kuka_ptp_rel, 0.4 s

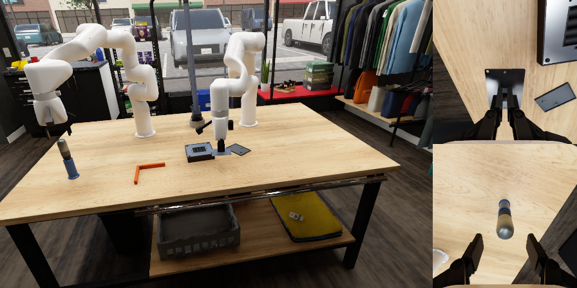R joints -25 6 -11 111 1 63 -53, 466 -621 223, 0 -1 -100, 29 -96 1, 70. L joints 27 23 2 106 -1 50 -67, 546 58 116, 1 0 -100, -99 12 -1, 7. Camera 1522 -112 629, -88 14 -45, 17 98 -4

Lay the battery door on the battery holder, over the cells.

L: PTP_REL {A1 6.51, A2 -5.91, A3 2.60, A4 8.82, A5 -0.40, A6 -2.66, A7 14.12}
L: GRIP(0.1)
